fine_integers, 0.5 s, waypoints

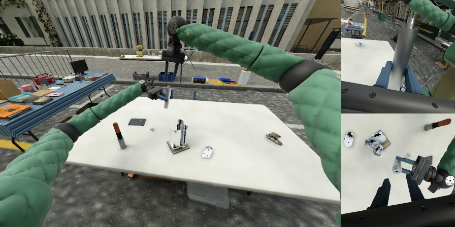R 788 107 498, 7 15 -99, -14 98 14, 36. L 798 128 346, -41 -90 -18, -91 41 -1, 29. Base. Camera 154 16 677, 82 12 -56, 14 -99 0
78771,10695,49754,-2093,30466,2306,3577,79759,12757,34648,9865,-15401,8287,2895,0,0,0

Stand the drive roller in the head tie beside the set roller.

78932,11221,44338,-2226,30314,2397,3577,79752,12762,34707,9858,-15387,8295,0,-1,-1,-2
